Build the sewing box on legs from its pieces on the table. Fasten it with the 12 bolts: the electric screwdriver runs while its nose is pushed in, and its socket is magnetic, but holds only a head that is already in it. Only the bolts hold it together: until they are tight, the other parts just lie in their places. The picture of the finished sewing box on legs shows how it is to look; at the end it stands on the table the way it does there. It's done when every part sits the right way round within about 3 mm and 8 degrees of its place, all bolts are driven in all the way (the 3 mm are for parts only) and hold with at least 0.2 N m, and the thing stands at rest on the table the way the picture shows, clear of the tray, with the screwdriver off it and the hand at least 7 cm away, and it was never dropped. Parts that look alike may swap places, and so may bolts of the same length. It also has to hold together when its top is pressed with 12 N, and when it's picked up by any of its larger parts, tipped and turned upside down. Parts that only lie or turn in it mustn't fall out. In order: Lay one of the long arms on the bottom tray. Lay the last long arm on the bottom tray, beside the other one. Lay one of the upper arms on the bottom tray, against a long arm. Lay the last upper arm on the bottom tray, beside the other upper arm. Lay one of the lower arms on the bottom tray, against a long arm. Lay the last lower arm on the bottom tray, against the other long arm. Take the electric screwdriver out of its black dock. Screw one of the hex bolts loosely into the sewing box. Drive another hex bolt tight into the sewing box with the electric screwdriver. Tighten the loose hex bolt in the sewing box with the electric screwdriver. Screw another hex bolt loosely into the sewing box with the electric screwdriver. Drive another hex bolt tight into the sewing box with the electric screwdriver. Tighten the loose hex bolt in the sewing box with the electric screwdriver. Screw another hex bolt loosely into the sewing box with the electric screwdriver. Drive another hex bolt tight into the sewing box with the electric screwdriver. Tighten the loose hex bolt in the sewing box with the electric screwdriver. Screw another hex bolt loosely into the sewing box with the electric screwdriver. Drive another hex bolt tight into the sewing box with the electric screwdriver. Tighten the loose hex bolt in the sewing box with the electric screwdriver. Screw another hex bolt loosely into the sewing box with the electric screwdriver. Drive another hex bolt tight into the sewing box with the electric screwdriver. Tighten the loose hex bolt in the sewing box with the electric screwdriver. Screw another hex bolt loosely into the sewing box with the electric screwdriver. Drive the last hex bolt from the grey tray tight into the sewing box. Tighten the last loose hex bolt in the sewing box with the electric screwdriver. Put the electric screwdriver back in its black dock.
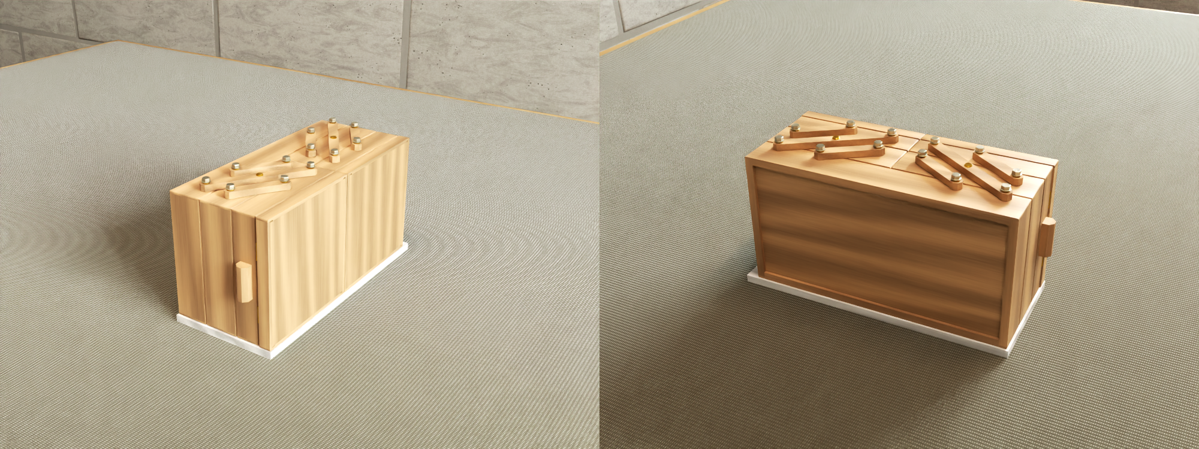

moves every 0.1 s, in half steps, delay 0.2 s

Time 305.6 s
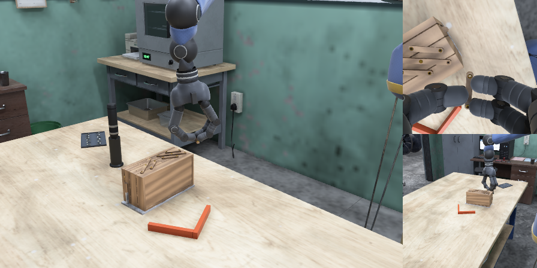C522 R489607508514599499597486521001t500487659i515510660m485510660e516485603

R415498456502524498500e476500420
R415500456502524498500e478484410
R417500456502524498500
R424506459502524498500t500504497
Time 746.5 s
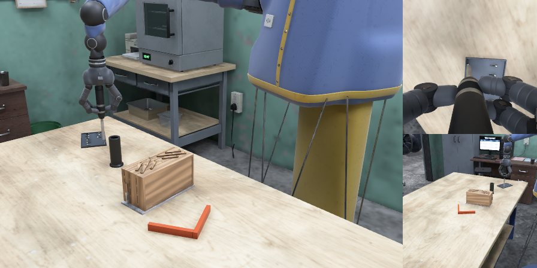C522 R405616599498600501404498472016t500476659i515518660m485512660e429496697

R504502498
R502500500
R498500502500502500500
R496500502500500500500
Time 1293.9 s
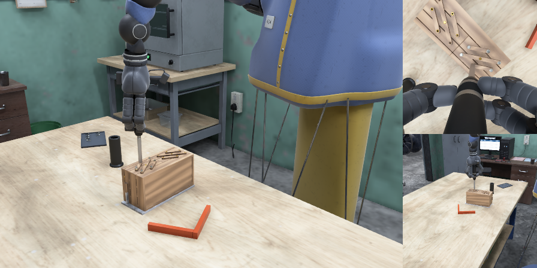C522 R456592496496600507501507400015t500476658i515518658m485511659e438463588

hold
R502502500
R500498500500500498500
R494500500500500492500
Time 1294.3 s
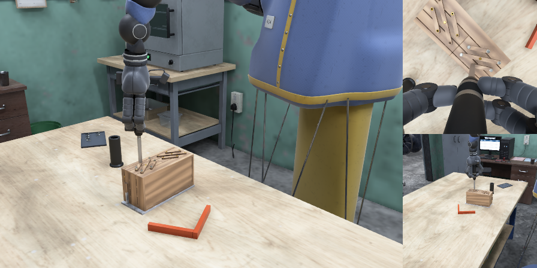C522 R456592496496600507501507400015t500476658i515518658m485511659e438463588

R486502500500500484500
R476504500498500474500
R468506502498502468500i500486492
R466510502500502468500
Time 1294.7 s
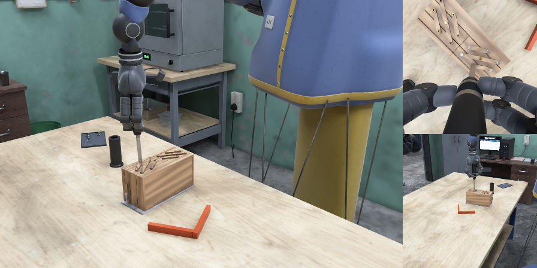C522 R453591496507600506503506400015t500476658i515518658m485511659e435466593

R470510502500500470500
R480510500500500476500
R486506500500500482500m500497499
R492500500500500488500
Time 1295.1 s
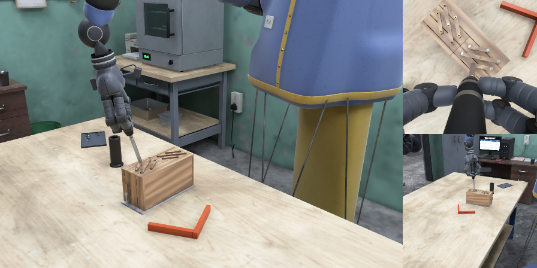C522 R447593497529596506503506400015t500476658i515518658m485511659e431474596

R496492502500500494500e500502500
R502484508500500500500
R504474514500500506500
R506470516500500508500
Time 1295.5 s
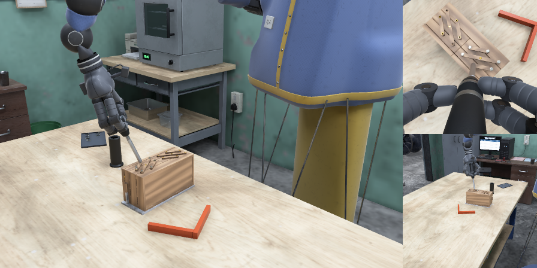C522 R445592497534594506504505400015t500476659i515518658m485511659e431475597

R506472514500500508500
R504484506
R504494500
hold
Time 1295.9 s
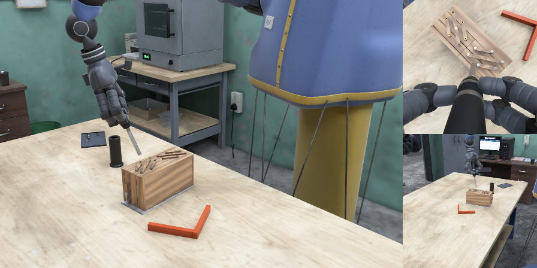C522 R446587501529595506503505400015t500476659i515518658m485511659e431471601

hold
hold
hold
hold
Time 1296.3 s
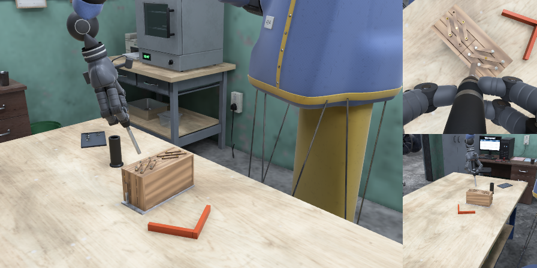C522 R446587501529595506503505400015t500476659i515518658m485511659e431471601

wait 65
R510494488500500508500
R520490474500498518500
R531490462500496528500m500496498e527470454
R539490455499496534500
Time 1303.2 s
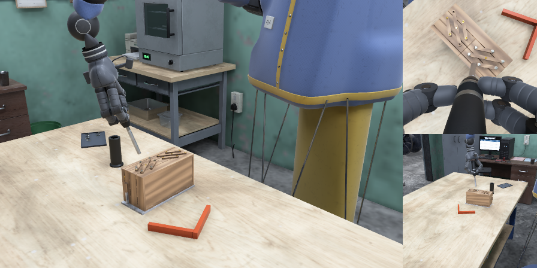C522 R446587499526596506503505400015t500476659i515518658m485511659e432469598

R539490455499496534500
R533494460498496530500e537472441
R520500472498498522500
R512508484500498512500
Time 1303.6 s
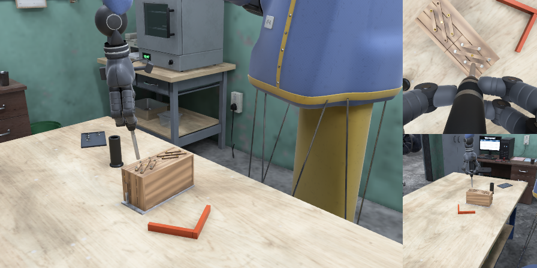C522 R453586490503600506505506400015t500476659i515518658m485511659e440462586

R506506492500498506500
R504500498
hold
hold
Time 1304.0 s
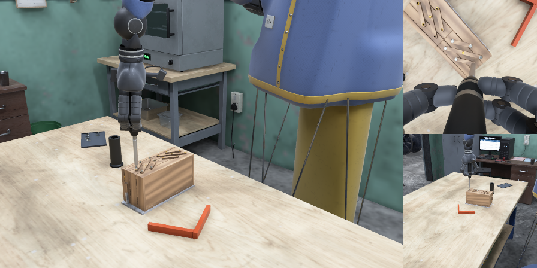C522 R455588487494600505506506400015t500476659i515518658m485511659e442461582

hold
hold
hold
hold
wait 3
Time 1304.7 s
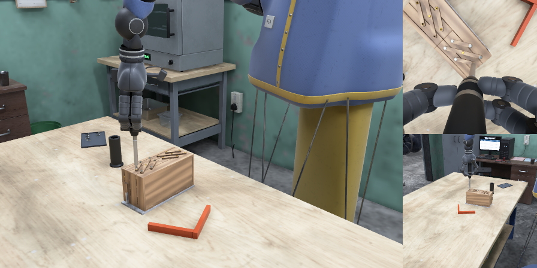C522 R455588487494600505506506400015t500476659i515518658m485511659e442461582

hold
hold
hold
hold
hold
Ri500486493
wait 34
R502500500
R502504500
R502506500
R504504500
R504502500
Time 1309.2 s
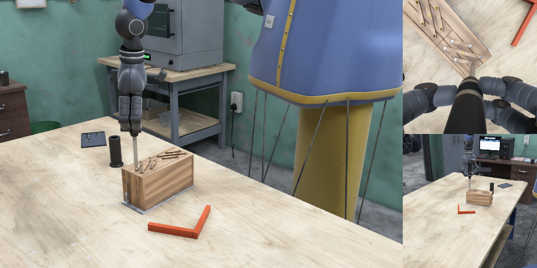C522 R455589487494600505506506400015t500476659i515518658m485511659e442462582

hold
hold
hold
hold
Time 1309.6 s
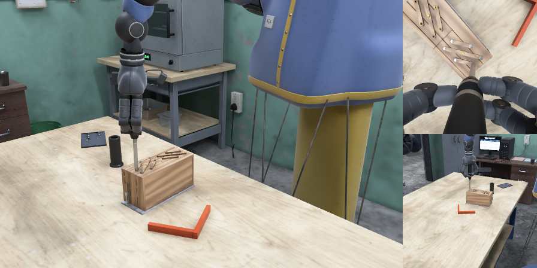C522 R455590487494600505506506400016t500476659i515518658m485511659e442462582

hold
hold
hold
hold
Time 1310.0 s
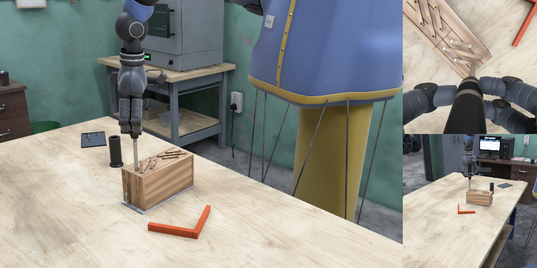C522 R455590487494600505506506400016t500476659i515518658m485511659e442462582

hold
hold
hold
hold
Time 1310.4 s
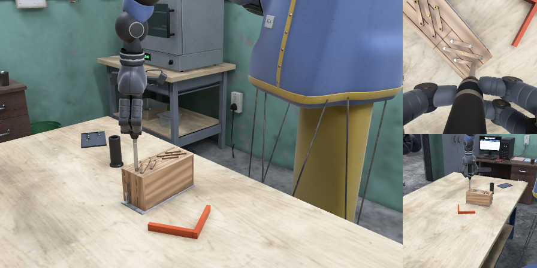C522 R455590487494600505506506400016t500476659i515518658m485511659e442462582

hold
hold
hold
hold
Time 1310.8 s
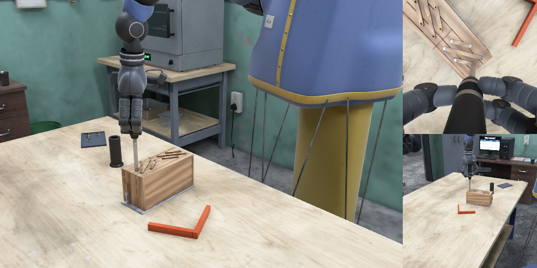C522 R455590487494600505506506400016t500476659i515518658m485511659e442462582

hold
hold
hold
hold
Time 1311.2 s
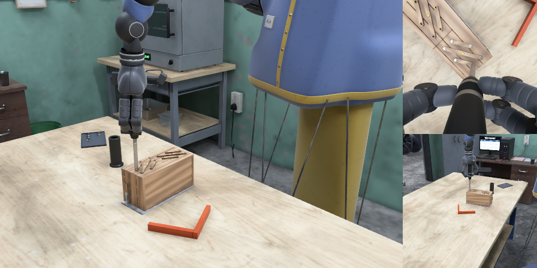C522 R455590487494600505506506400016t500476659i515518658m485511659e442462582

hold
hold
hold
hold
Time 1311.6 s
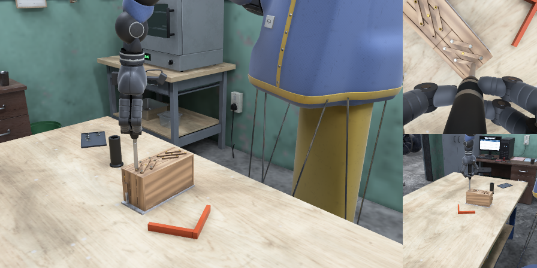C522 R455590487494600505506506400016t500476659i515518658m485511659e442462582

hold
hold
hold
hold
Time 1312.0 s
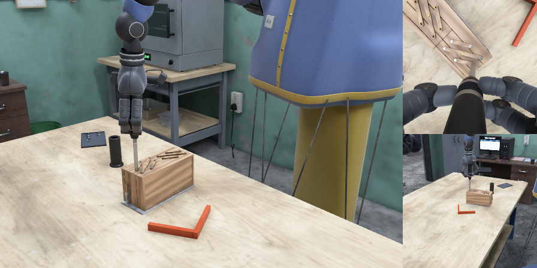C522 R455590487494600505506506400016t500476659i515518658m485511659e442462582

hold
hold
hold
hold
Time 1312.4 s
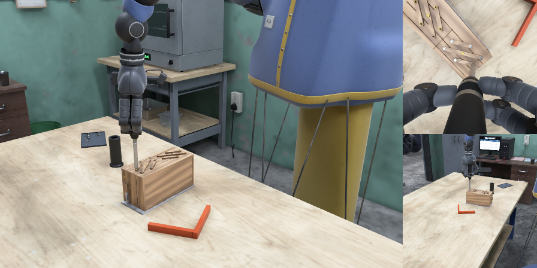C522 R455590487494600505506506400016t500476659i515518658m485511659e442462582

hold
hold
hold
hold
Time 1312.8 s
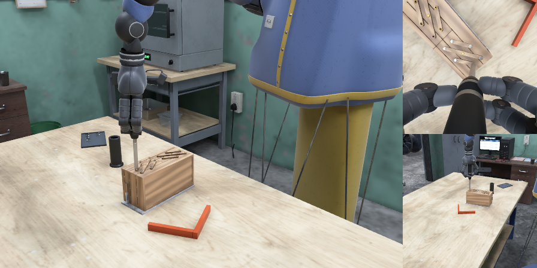C522 R455590487494600505506506400016t500476659i515518658m485511659e442462582

hold
hold
hold
hold
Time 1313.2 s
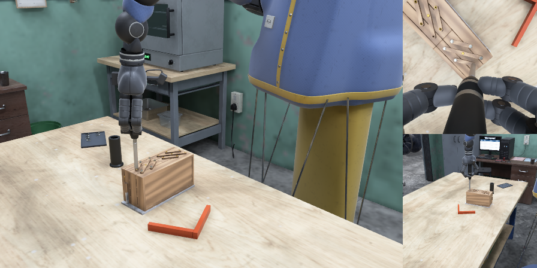C522 R455590487494600505506506400016t500476659i515518658m485511659e442462582

hold
hold
hold
hold
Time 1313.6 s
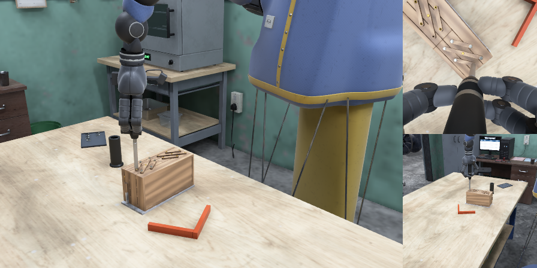C522 R455590487494600505506506400016t500476659i515518658m485511659e442462582

hold
hold
hold
hold
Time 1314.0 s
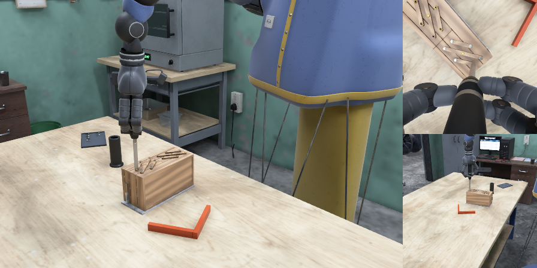C522 R455590487494600505506506400016t500476659i515518658m485511659e442462582

hold
hold
R504498498
R504500498
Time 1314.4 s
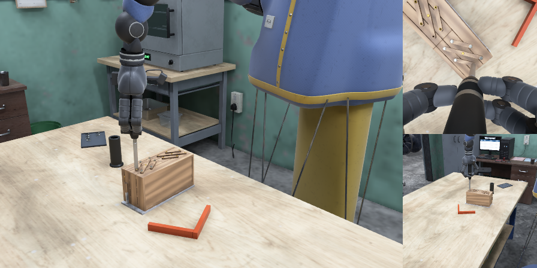C522 R455590487494600505506506400016t500476659i515518658m485511659e442462582

R504502498
R502504500
R502506500
R502506500
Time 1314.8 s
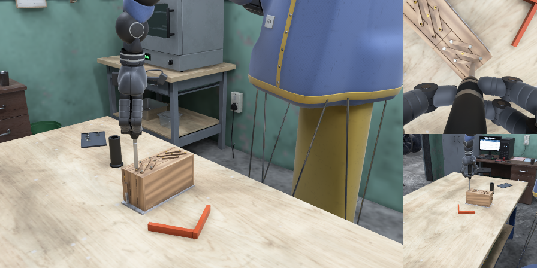C522 R455590487494600505506505400015t500476659i515518658m485511659e442463581

hold
Rt500512495
R504504500
hold
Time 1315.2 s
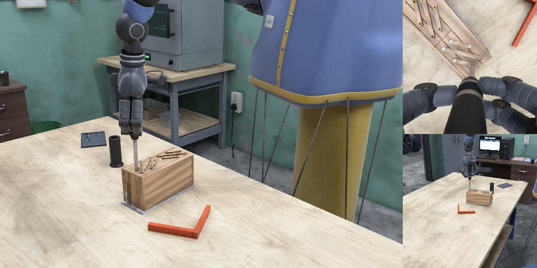C522 R455591487494600505506505400015t500476658i515518658m485511659e442463581

R502504500
hold
hold
hold
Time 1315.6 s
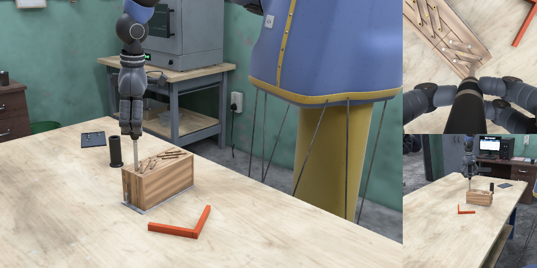C522 R455591487494600505506505400015t500476658i515518658m485511659e442463581

R504504500
hold
R502504500
R502504500
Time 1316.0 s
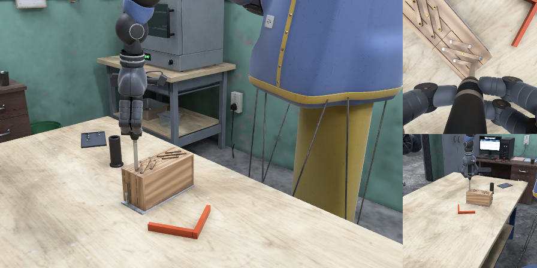C522 R455591487494600505506505400015t500476658i515518658m485511659e442463581

hold
hold
R502504500
hold
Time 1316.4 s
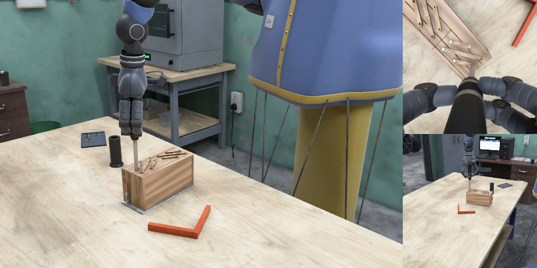C522 R455591487494600505506505400015t500476658i515518658m485511659e441463581

hold
R502504500
hold
hold
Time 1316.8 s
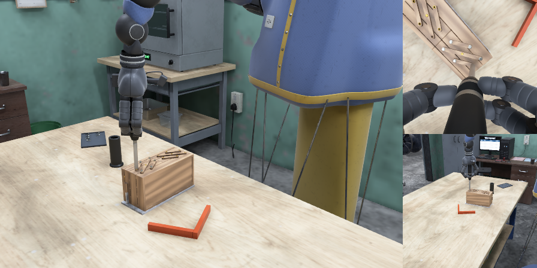C522 R455591487494600505506505400015t500476658i515518658m485511659e441463581

R504506500
hold
hold
R502504500
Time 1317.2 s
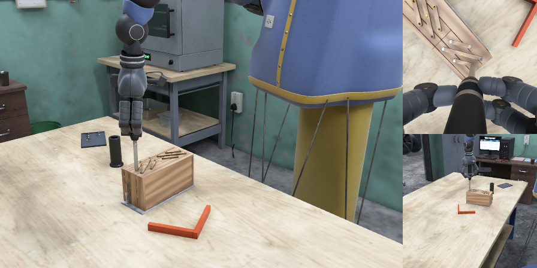C522 R455591487494600505506505400015t500476658i515518658m485511659e441464581

hold
hold
hold
hold
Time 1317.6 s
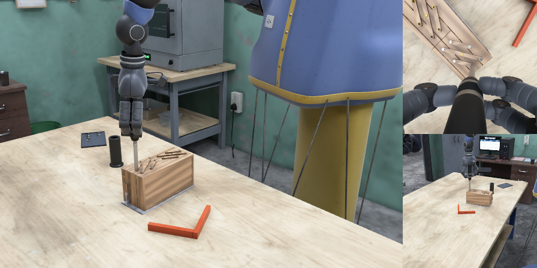C522 R455591487494600505506505400015t500476658i515518658m485511659e441464581

R502506500
hold
hold
hold
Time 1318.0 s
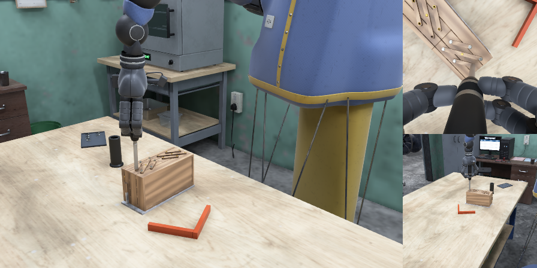C522 R455592487494600505506505400015t500476658i515518658m485511659e441464581

hold
hold
hold
hold
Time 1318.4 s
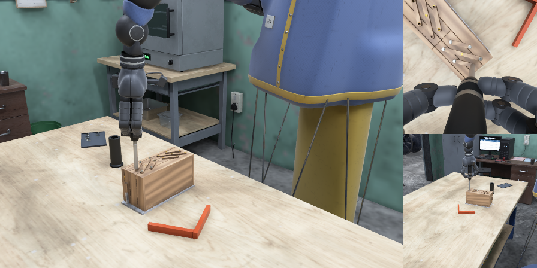C522 R455592487494600505506505400015t500476658i515518658m485511659e441464581

hold
hold
hold
hold
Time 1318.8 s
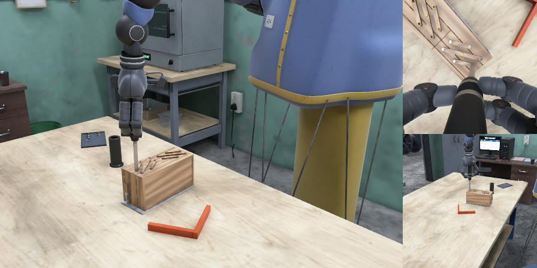C522 R455592487494600505506505400015t500476658i515518658m485511659e441464581

hold
hold
hold
hold
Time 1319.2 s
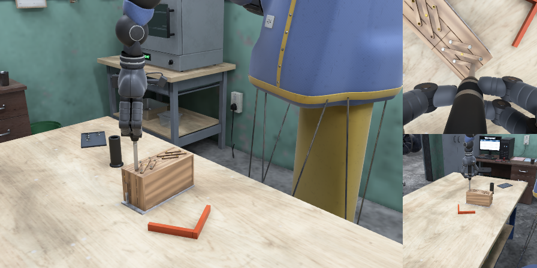C522 R455592487494600505506505400015t500476658i515518658m485511659e441464581

hold
Rt500512494
hold
hold
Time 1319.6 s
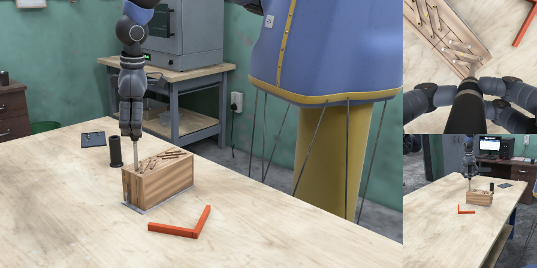C522 R455592487494600505506505400015t500476658i515518658m485511659e441464581

hold
hold
Rm500497499
hold
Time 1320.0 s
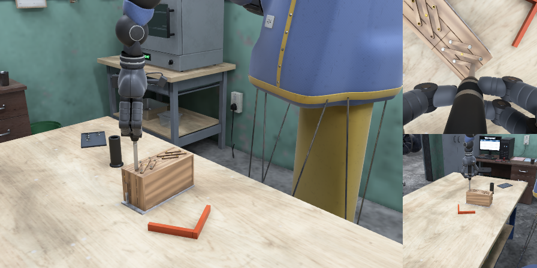C522 R455592487494600505506505400015t500476658i515518658m485511659e441464581

hold
hold
hold
hold
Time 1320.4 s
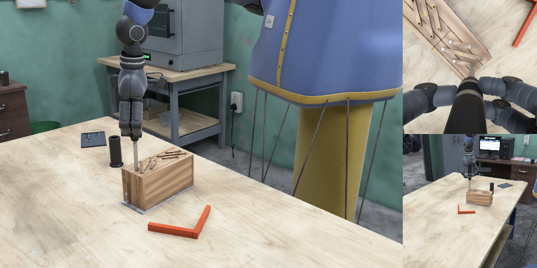C522 R455592487494600505506505400015t500476658i515518658m485511659e441464581

hold
hold
hold
hold
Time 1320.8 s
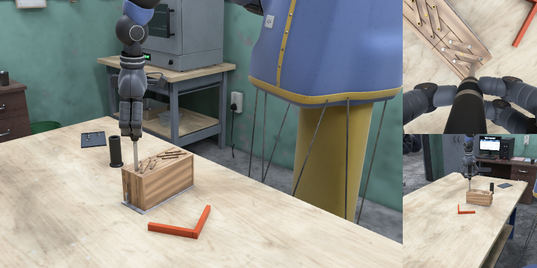C522 R455592487494600505506505400015t500476658i515518658m485511659e441464581

hold
hold
hold
hold
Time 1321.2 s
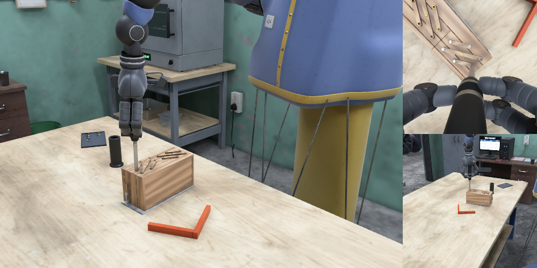C522 R455592487494600505506505400015t500476658i515518658m485511659e441464581

hold
hold
hold
hold
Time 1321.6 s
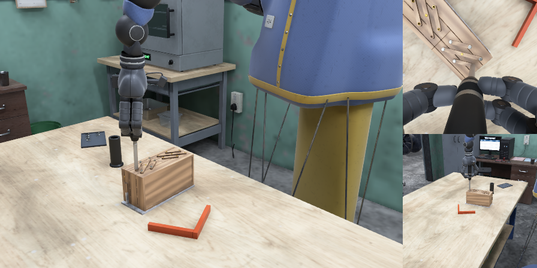C522 R455592487494600505506505400015t500476658i515518658m485511659e441464581

hold
hold
hold
hold
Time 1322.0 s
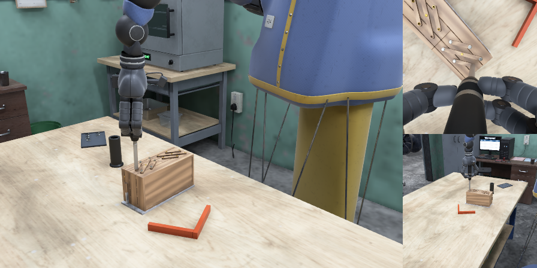C522 R455592487494600505506505400015t500476658i515518658m485511659e441464581

hold
hold
hold
hold
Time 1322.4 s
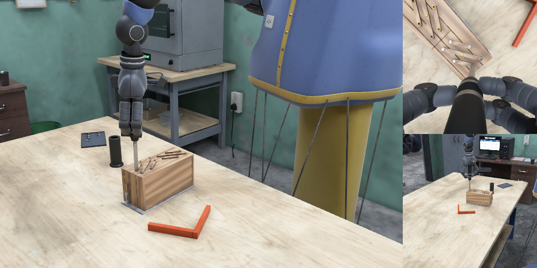C522 R455592487494600505506505400015t500476658i515518658m485511659e441464581

hold
hold
hold
Ri500485492
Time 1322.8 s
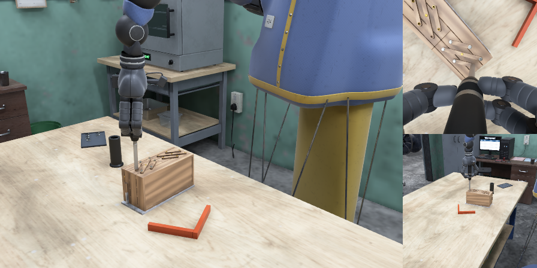C522 R455592487494600505506505400015t500476658i515518658m485511659e441464581

hold
Rm500497500
hold
hold
